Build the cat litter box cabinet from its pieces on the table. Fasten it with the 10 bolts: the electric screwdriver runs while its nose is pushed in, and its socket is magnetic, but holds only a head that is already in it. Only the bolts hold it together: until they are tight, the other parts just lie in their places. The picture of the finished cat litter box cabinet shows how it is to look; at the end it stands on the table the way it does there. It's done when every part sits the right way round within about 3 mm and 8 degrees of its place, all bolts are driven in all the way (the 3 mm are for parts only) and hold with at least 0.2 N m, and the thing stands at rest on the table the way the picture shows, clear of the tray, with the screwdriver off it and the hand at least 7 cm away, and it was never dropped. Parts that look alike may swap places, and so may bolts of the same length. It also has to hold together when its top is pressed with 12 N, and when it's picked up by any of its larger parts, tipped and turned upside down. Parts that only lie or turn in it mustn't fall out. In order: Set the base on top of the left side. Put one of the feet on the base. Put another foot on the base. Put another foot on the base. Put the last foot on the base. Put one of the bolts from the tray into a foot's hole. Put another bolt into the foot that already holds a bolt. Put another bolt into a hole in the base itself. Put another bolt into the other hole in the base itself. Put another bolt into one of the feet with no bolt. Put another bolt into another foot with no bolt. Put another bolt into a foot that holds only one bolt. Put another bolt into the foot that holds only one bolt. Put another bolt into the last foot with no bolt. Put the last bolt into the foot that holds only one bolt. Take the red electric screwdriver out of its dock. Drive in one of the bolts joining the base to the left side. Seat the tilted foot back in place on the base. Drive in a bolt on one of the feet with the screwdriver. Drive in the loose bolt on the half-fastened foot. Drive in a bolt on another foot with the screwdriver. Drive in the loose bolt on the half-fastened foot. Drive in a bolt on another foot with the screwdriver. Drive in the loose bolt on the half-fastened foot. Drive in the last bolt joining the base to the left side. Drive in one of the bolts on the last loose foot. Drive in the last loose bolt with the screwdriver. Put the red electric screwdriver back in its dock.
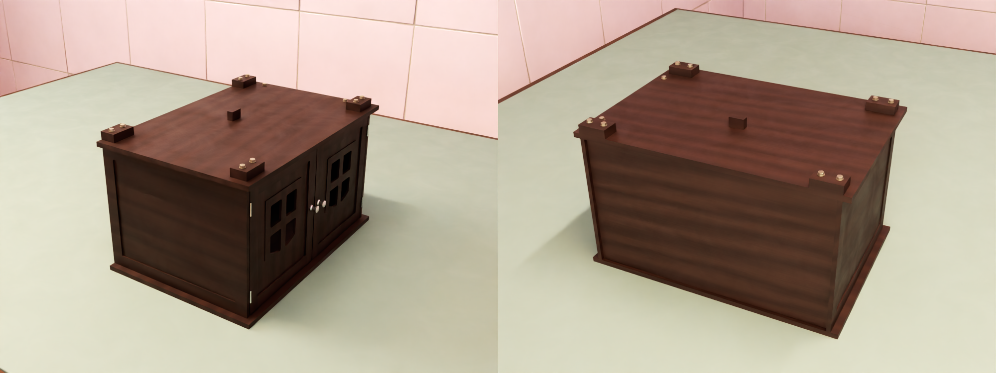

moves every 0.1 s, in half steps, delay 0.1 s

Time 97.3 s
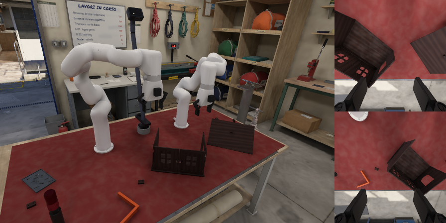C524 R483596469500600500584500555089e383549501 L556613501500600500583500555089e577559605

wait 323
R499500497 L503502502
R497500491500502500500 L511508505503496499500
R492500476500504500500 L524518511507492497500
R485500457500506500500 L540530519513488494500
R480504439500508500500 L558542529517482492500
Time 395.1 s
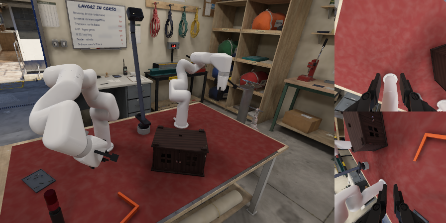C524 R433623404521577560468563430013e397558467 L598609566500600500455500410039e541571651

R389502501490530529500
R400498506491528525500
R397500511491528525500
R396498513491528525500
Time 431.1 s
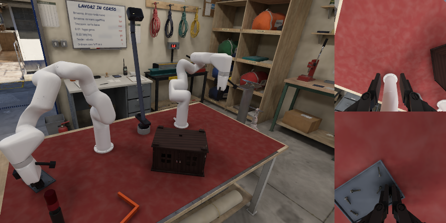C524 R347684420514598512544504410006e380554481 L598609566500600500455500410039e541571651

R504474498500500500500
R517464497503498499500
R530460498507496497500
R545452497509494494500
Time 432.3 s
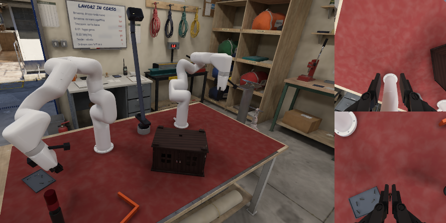C524 R380652419525592532556513418006e393549491 L598609566500600500455500410039e541571651

R584438503513490487500
R583440505513492487500
R583444505515492488500
R588450508516492487500
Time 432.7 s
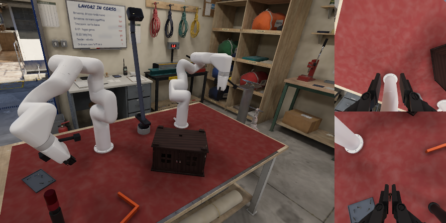C524 R397640420529586542562516423006e396548492 L598609566500600500455500410039e541571651

R595458512514492486500
R592470517513492487500
R589478521511492488500
R588486527512494486500
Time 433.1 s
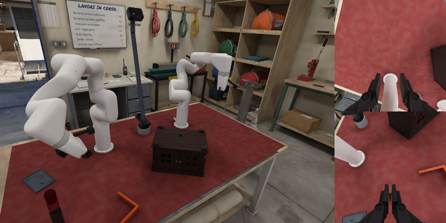C524 R416633423533579551568517429006e397548491 L598609566500600500455500410039e541571651

R592488535513494484500
R595494541513492487500
R594496546512492486500
R589498547512494486500
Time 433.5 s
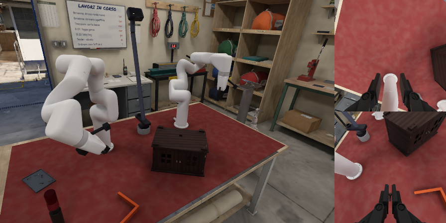C524 R436632432538571559574516434006e400548491 L598609566500600500455500410039e541571651

R580496546512496486500
R575498550512494486500
R573500556512494486500
R575502564512494486500
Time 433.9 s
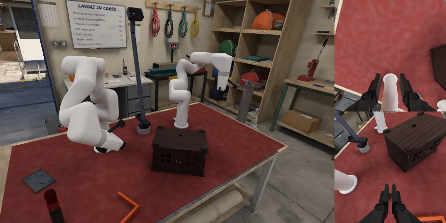C524 R452631442541562567578514439006e402548493 L598609566500600500455500410039e541571651

R573500570510494485500
R571498574510494485500
R569498577513496484500
R564500581513496484500
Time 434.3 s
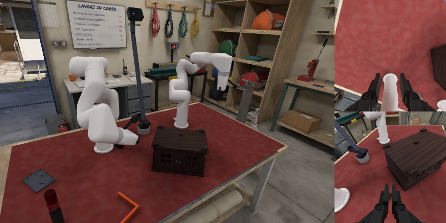C524 R467631457544552573582511444006e404548497 L598609566500600500455500410039e541571651

R560500580510496485500
R552498580510496485500e515498532
R550496581510496485500
R545496578510498485500
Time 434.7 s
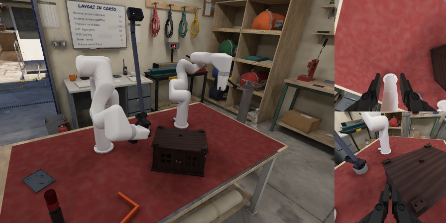C524 R478631474546542578585506447006e407547503 L598609566500600500455500410039e541571651

R545496585512498486500
R543498591513496484500
R544500589511496483500
R543504584510498485500
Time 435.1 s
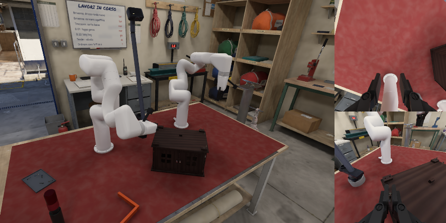C524 R488630492547530583587501450006e408548508 L598609566500600500455500410039e541571651

R536506572508500488500
R527508556508500491500
R520510542506500492500
R511512524503500495500
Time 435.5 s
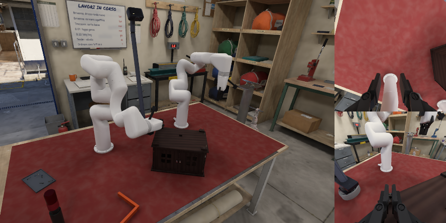C524 R494632504548522585587498451006e408548509 L598609566500600500455500410039e541571651

R505510511
R502506501
hold
hold
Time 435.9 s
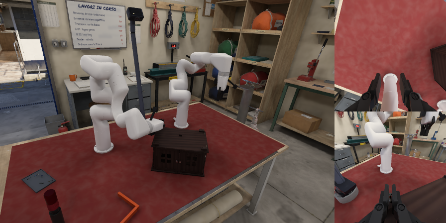C524 R495633506549522585587497451006e408548507 L598609566500600500455500410039e541571651

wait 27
R503502499
hold
R503504499
R501506498
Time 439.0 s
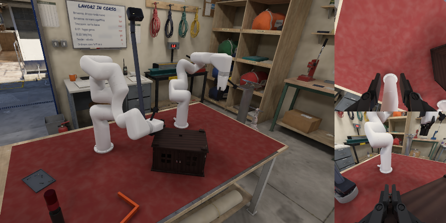C524 R495634506549522585587497451006e408548506 L598609566500600500455500410039e541571651

R501506498
R501506498
R500506500
R500506500
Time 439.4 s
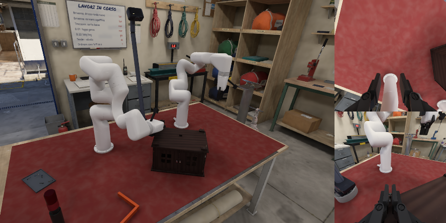C524 R495635505549522585587497451006e409548504 L598609566500600500455500410039e541571651

hold
hold
hold
hold
hold
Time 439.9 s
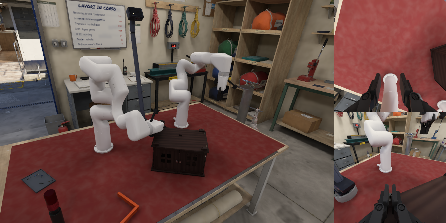C524 R495635505549522585587497451006e409548504 L598609566500600500455500410039e541571651

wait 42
R500500500500500500514
R500500500500500500507
hold
hold
hold
R500496500
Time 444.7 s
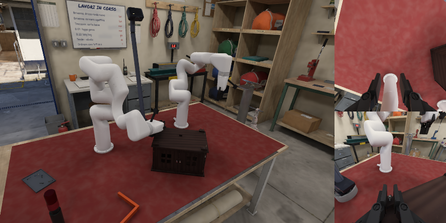C524 R495635505549522585587497451013e409548504 L598609566500600500455500410039e541571651

R499494497
R495490489499500502500
R490486479499502504500
R482486462496502509500
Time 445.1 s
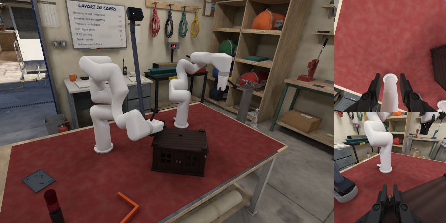C524 R495634504549523584587497451013e408548506 L598609566500600500455500410039e541571651

R472490445496504514500
R461494424494506520500
R453500411494508527500e501500498
R449500404493510529500
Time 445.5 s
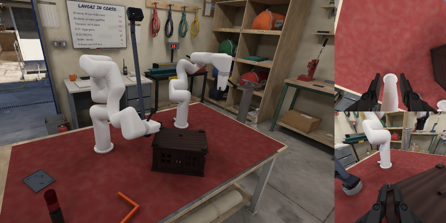C524 R488632492549531582585506447013e408548508 L598609566500600500455500410039e541571651

R445500406493510529500
R441502404491512528500
R436504405491512528500
R435504406492512526500
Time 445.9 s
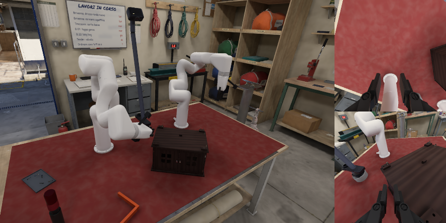C524 R476632472548545575577519439013e407547504 L598609566500600500455500410039e541571651

R433504410492512526500
R429504412491514528500
R424504416491514528500
R418502424491514525500
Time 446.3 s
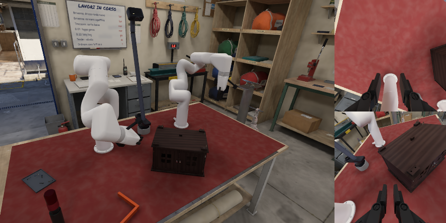C524 R462633454546558568566529431013e404547500 L598609566500600500455500410039e541571651

R412500427491516525500
R409500435491518525500
R407502438489518524500
R405504444490518522500
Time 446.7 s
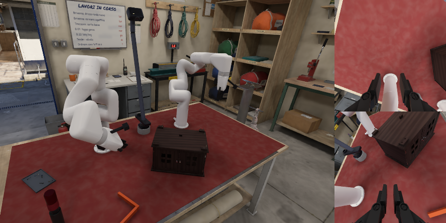C524 R443633439542569558551535421013e402547498 L598609566500600500455500410039e541571651

R401504451490518522500
R396504455490518522500
R397508460490518522500
R395518466488520521500
